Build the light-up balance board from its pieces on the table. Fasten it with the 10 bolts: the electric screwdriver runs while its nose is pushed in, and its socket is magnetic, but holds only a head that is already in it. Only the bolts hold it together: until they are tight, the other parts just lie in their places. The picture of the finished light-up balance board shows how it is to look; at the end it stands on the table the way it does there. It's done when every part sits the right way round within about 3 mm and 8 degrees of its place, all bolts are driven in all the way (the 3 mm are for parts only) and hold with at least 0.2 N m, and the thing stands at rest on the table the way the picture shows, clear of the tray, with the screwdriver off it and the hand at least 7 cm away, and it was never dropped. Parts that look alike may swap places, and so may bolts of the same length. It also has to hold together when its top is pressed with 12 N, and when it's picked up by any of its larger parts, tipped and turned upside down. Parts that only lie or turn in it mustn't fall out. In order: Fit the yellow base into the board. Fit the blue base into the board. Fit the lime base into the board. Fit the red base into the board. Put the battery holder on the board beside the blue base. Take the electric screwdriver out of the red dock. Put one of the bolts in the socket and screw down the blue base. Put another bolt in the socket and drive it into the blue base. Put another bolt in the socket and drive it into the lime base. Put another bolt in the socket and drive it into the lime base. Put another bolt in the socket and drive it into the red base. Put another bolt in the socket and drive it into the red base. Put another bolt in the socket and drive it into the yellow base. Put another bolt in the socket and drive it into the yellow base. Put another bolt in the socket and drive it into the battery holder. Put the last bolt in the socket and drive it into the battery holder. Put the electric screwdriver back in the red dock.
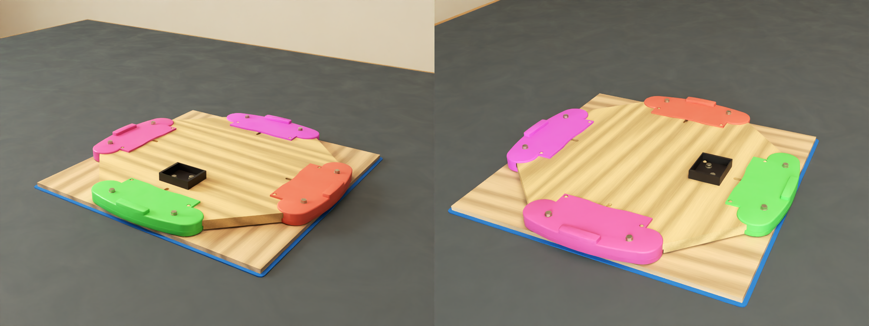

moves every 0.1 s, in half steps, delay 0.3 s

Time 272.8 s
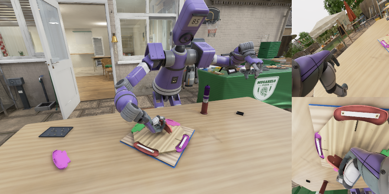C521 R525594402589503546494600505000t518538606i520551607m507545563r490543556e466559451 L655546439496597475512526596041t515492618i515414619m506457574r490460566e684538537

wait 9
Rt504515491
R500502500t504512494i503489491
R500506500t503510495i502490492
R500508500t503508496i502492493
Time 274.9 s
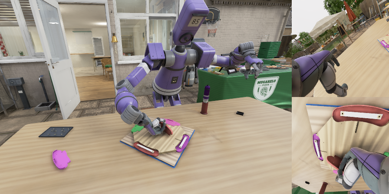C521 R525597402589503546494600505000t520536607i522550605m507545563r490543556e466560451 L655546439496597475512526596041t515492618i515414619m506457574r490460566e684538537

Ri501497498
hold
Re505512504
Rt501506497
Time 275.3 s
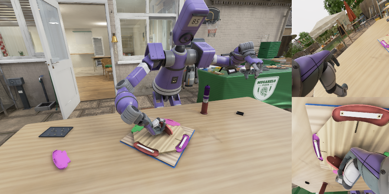C521 R525597402589503546493600506000t519536607i520550605m507545563r490543556e467560451 L655546439496597475512525596041t515492618i515414619m506457574r490460566e684538537

R502502501
hold
hold
Rt500504498i499498500
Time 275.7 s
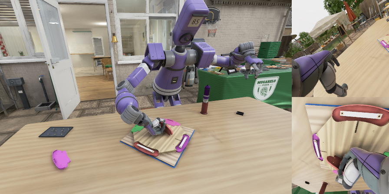C521 R525597402589503546493600506000t519536607i520550605m507545563r490543556e467561451 L655546439496597475512526596041t515492618i515414619m506457574r490460566e684538537

Rt500503498i499500500
R498502499499500502500i500501501m500500501r500500501
R494502498t500502499i500501501m500500502r500499503
R491502496499500504500i500501501m500499504r500499504
R491502496499500504500t499502499i499501501m499499504r500499504
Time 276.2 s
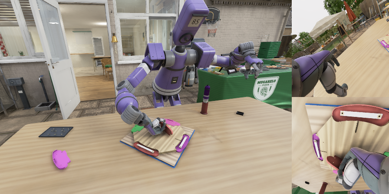C521 R525597402589504546493600506000t519536607i520550606m507545563r490543556e467561451 L655546439496597475512526596041t515492618i515414619m506457574r490460566e684538537

R491502496498500506500t499502499m499499504r500499503
R489502494498500506500t499501499i500501501m500500503r500499503
R489502494m500500503
R491504495499500504500
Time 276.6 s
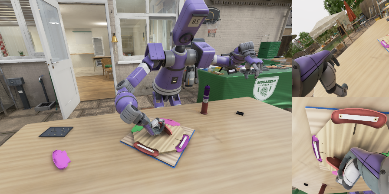C521 R524597401589506546491599505000t518536607i519552607m506544567r490542560e467560451 L655546439496597475512525596041t515492618i515414619m506457574r490460566e684538537

R493502497497500503500t500502500m500500502r500500501
R494502498
Rr500500501
hold
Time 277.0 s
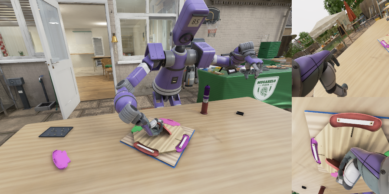C521 R521598400588510546488599503000t518536606i519553608m506543571r490541562e467559451 L655546439496597475512525596041t515492618i515414619m506457574r490460566e684538537

hold
Rm500500501e511516504
hold
Rt500501499r500500501
hold
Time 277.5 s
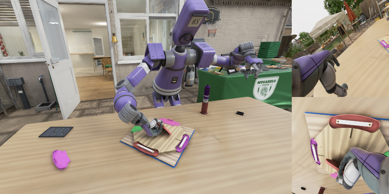C521 R521598400588510546487599502000t518536607i519553608m506543571r490541563e466559451 L655546439496597475512526596041t515492618i515414619m506457574r490460566e684538537

hold
hold
hold
hold
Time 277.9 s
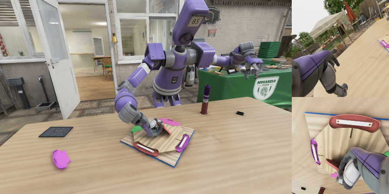C521 R521598400588510546487599502000t518536607i519553608m506543572r490541564e468561451 L655546439496597475512525596041t515492618i515414619m506457574r490460566e684538537

hold
R500500500499500502500t500501500
R500498500496500505500t500499500i500501500
R500496500491500507500
R500494500486500510500
R498494499484500513500t500499500i500501500
R499494497483498517500t500497500i500503500
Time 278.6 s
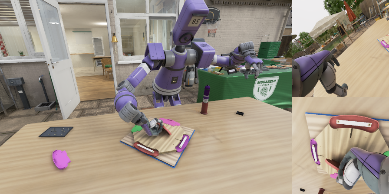C521 R521598400588513546485599500000t518536607i519553608m506543572r490541564e467561451 L655546439496597475512525596041t515492618i515414619m506457574r490460566e684538537

R498496499483498522500t500492500i499511500m500500501r500500501
R498498499484500526500t500495500i499505500
R498500499485500529500t500496500i499506500m500500502r500499501
R498500499485500529500t499493500i498508500
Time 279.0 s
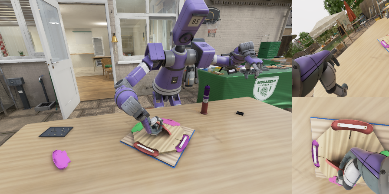C521 R521597399585530544473595487003t517532607i519557608m506543572r490541564e463559454 L655546439496597475512525596041t515492618i515414619m506457574r490460566e684538537

R498502499484500530500t499491500i498511500
R500504500484500532500t500498501i499502500r500500501
R502506501484500532500t500499500i500503500
R502508501484500532500t499495500i499507500
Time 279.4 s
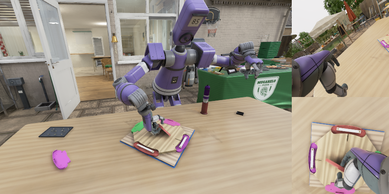C521 R520599399576551539454586477017t517524607i517568608m506543574r490540565e461556454 L655546439496597475512525596041t515492618i515414619m506457574r490460566e684538537

R502508501484500532500t499493500
R504510501483500534500t500498500i500501500
R506510502485500535500t500497500i500502500
R506510502485500533500t499493506i499507506
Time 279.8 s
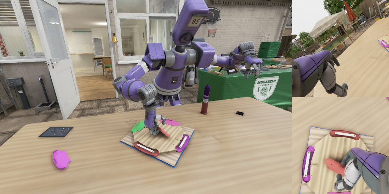C521 R519601399562572531436569467025t516519607i516575608m506543574r490540566e461555453 L655546439496597475512525596041t515492618i515414619m506457574r490460566e684538537

R504504501488500526500t499488512i499514514
R502498501491500518500t499490513
R500488500493500512500
R500484500495500507500t498499503i500503502
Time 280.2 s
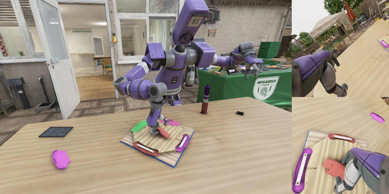C521 R520603399544587523422550461036t516512613i515583615m506543574r490540566e464556451 L655546439496597475512525596041t515492618i515414619m506457574r490460566e684538537

R496476499499500504500
R494470498t500500499i500498497e493476491
R493468497499496502500t501503493i500495492
R490468498497492503500t501504492i500495492
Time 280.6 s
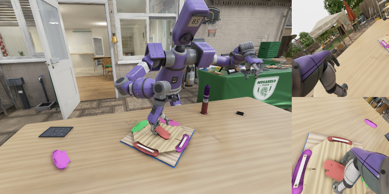C521 R519600399539590519419543460044t514507621i515589622m506543574r490540566e465555449 L655546439496597475513525596041t515492618i515414619m506457574r490460566e684538537

R491472501493478506500t501504498i500498501r500500499
R492474504488464510500t500508498i500493500m500500497r500500497
R493478508484452513500t500500499i500499499m499500500r501500500
R491478512482446515500m500500501
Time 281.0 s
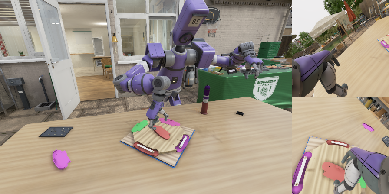C521 R517593398535592520421540453037t515511615i515583616m506543574r490540566e463551449 L655546439496597475512525596041t515492618i515414619m506457574r490460566e684538537

R493482512482446515500i500504498r500500502
R493482512482446515500
R493484512482446515500
R491482514480444514500
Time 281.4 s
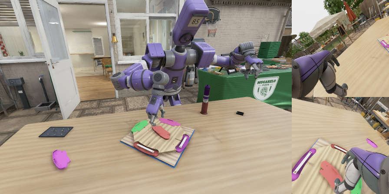C521 R515589400518597518441525423036t515512614i515582615m506543574r490540566e458546452 L655546439496597475513526596041t515492618i515414619m506457574r490460566e684538537

R490482515479446509500
R490482515479448505500
R489482517477446500500
R487482517475446497500
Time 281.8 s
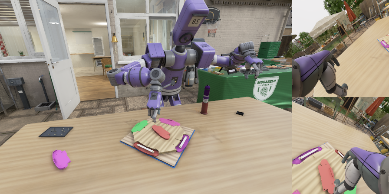C521 R513585402504600508474509404037t515511614i515583614m506543575r490540566e451541459 L655546439496597475513526596041t515492618i515414619m506457574r490460566e684538537

R487482517476444495500
R488482515476444495500
R488482515477446493500
R487484512479450494500
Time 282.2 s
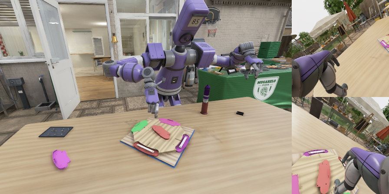C521 R510582405503600492513492401037t515511614i515583614m506543575r490540566e441526473 L655546439496597475513526596041t515492618i515414619m506457574r490460566e684538537

R488488508482462496500e495452541
R490492505487472495500
R495494502493484497500
hold
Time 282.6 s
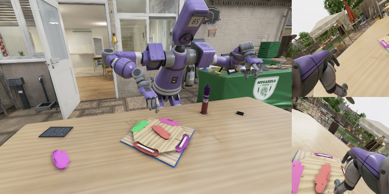C521 R509579408511597480546477414037t515511614i515583614m506543575r490540566e439512484 L655546439496597475513526596041t515492618i515414619m506457574r490460566e684538537

hold
hold
hold
hold
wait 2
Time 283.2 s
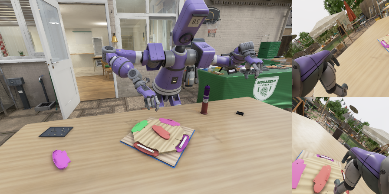C521 R508578408513597478551474418037t515511614i515583614m506543575r490540566e439510486 L655546439496597475513525596041t515492618i515414619m506457574r490460566e684538537

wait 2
B500499500
B500497500
B500494500
B500491500
B500488500
B500484500
B500482500
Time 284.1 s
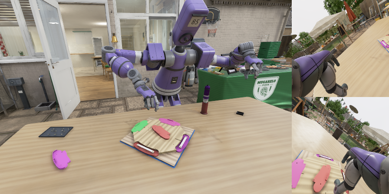C521 R507578408513597478551474418037t515511614i515583614m506543575r490540566e437510486 L653546439496597475512526596041t515492618i515414619m506457574r490460566e682538537

B500479501
B499477501
B499473500
B500471500
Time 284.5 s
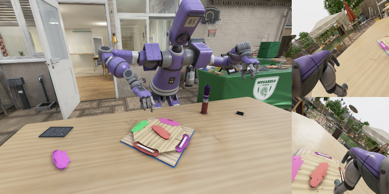C521 R500578406513597478551474418037t515511614i515583614m506543575r490540566e430510484 L647546437496597475512526596041t515492618i515414619m506457574r490460566e674538535

B500469500
B500468501
R500500500 B500465500
B500464500
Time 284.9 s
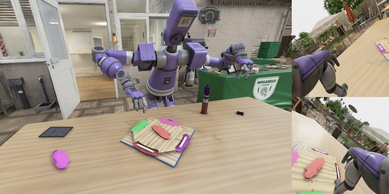C521 R491578404513597478551474418037t515511614i515583614m506543575r490540566e421510482 L637546436496597475512526596041t515492618i515414619m506457574r490460566e666538534

B499462500
B499461501
B499460501
B500459501
